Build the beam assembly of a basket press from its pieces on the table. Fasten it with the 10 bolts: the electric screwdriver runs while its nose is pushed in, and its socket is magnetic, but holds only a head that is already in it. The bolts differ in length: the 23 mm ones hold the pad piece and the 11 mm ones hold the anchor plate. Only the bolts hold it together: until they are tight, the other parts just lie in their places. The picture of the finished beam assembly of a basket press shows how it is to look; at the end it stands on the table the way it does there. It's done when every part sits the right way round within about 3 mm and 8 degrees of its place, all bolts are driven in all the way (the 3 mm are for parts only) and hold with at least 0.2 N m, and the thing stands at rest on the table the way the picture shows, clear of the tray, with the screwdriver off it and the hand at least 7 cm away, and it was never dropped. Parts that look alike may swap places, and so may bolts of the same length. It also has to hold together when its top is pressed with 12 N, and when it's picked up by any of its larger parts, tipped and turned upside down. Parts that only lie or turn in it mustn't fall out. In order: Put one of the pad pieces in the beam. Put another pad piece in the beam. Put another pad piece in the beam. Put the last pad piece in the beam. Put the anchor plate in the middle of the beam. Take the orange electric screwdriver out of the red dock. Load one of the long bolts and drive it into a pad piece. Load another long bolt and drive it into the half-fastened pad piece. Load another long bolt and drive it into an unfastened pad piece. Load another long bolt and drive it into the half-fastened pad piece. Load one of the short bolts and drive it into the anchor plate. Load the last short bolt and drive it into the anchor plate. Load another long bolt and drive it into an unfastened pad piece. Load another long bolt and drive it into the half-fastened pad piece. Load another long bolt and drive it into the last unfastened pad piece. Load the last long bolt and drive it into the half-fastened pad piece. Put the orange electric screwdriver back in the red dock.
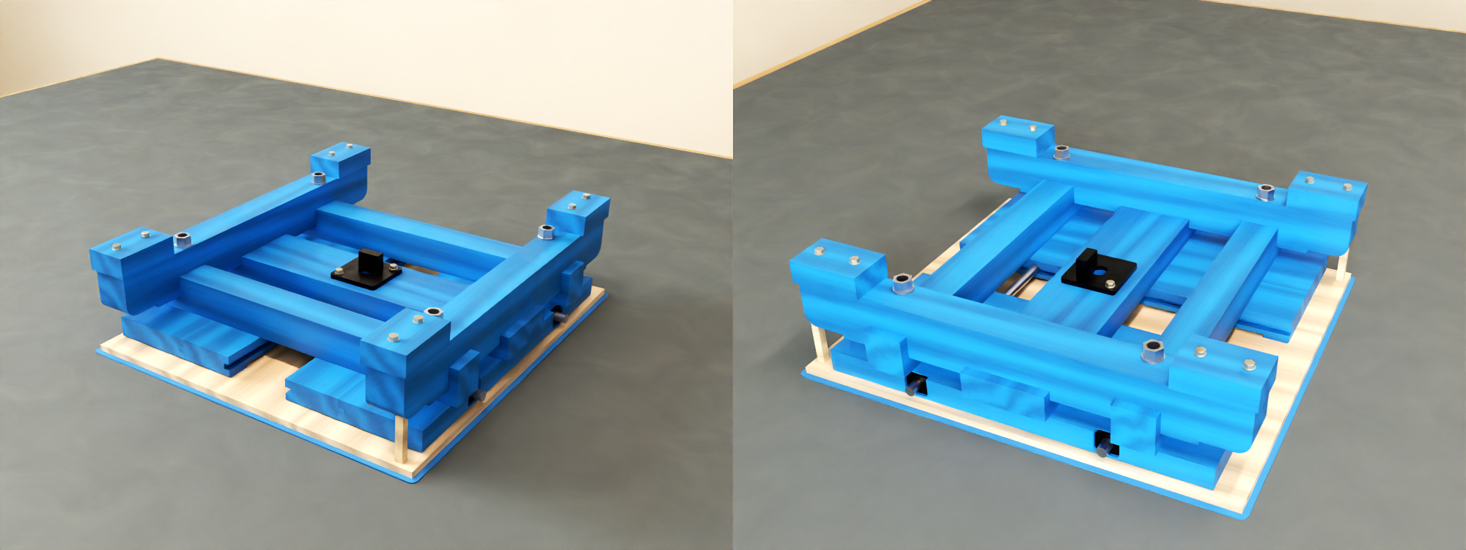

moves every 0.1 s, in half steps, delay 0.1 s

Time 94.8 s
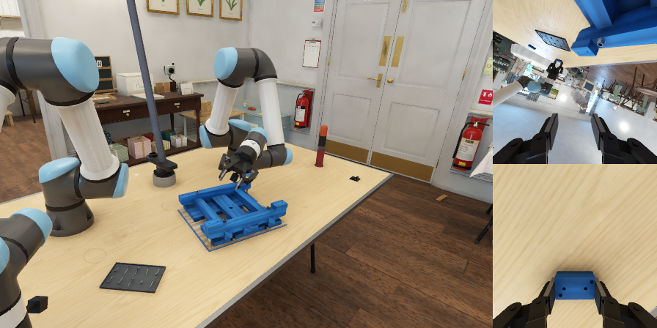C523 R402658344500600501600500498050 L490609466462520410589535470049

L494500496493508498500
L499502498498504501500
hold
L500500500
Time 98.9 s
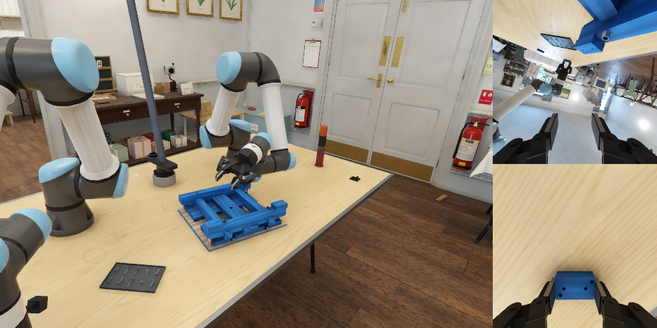C523 R402658344500600501600500498050 L488609465457517412587532464049

R504470505501498497500
R511456513506494494500
R523446528512492487500
R536440542517490483500
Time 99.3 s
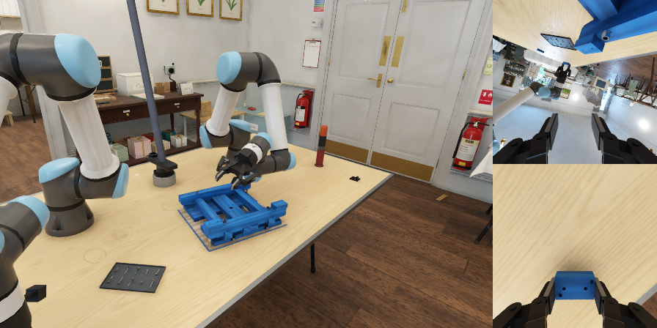C523 R404649347505600505600495502050 L488609465457517412587532464049

R548444557521486480500
R558450569524484477500
R562456574525484474500
R565462575527484474500
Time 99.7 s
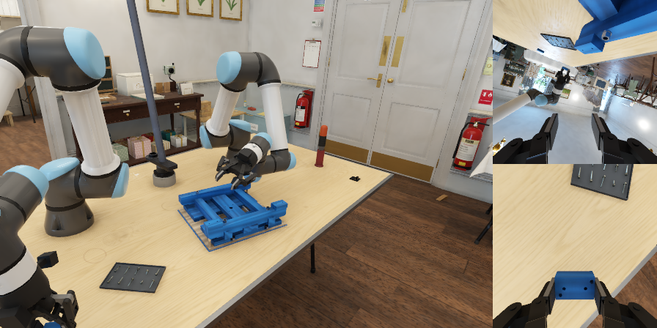C523 R416638361519596521597478510050 L488609465457517412587532464049

R565464577527484474500
R566464579525484474500
R563466577525486474500
R564468579525484474500
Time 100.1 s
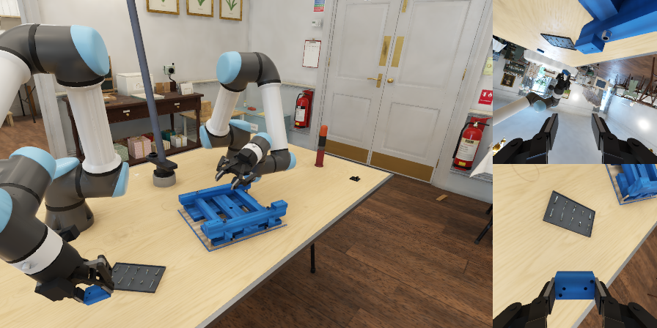C523 R430630378532586540590459516050 L488609465457517412587532464049

R564470579525484474500
R565472581527484474500
R565474583527484474500
R565474581525484474500
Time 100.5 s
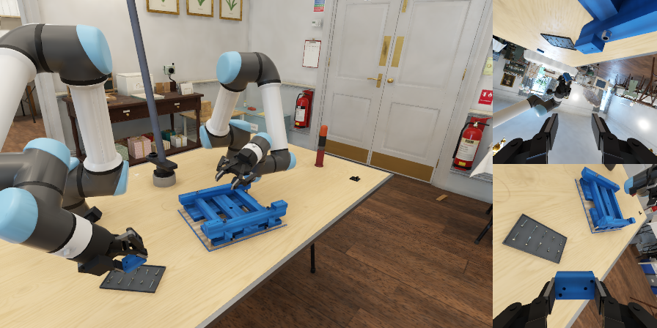C523 R444624396541570558579441517050 L488609465457517412587532464049

R565474583525484474500
R565476583527484474500
R562478580525484474500
R560478579525484474500
